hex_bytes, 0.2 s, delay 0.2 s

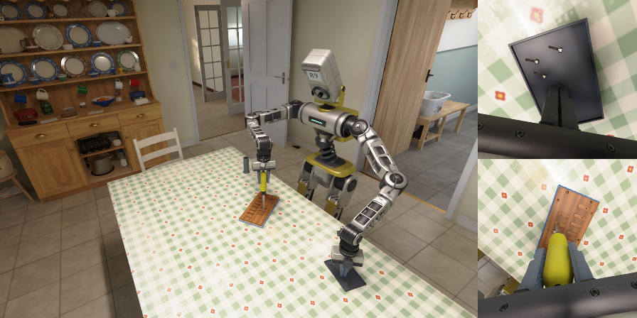R 91 719 1102, 0 100 -1, -99 0 -10, 32. L 381 921 710, 0 100 0, 97 0 -24, 2. Base. Camera 936, -2 47 88, 100 5 0

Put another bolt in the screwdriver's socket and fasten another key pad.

7FE7F482C800800800FFE8497DC7398308227CAFFF800800800
